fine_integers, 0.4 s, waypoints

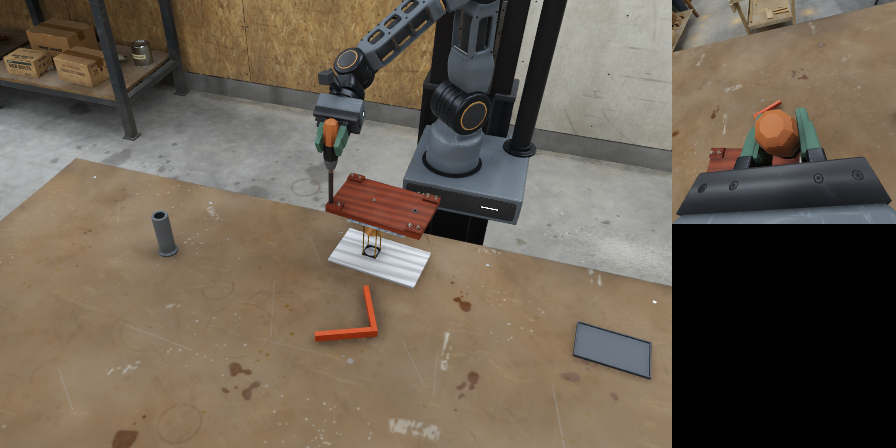R 438 -214 333, 88 0 -48, 0 -100 0, 29. Base. Camera 1387 123 979, -72 -24 -65, -32 95 0
43793,-21431,33340,26980,49,16044,2919,0,0,0

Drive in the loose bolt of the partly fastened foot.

43857,-21343,33145,27258,478,16009,0,104,-1,1
